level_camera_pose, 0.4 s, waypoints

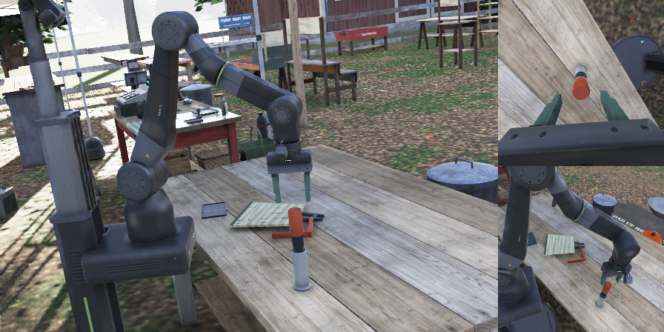R 60 478 1352, 0 100 0, -99 0 16, 66. Base. Camera 740, -3 27 96, 99 11 0
R515619588500600500401500516066 B500500500

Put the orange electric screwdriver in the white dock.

done
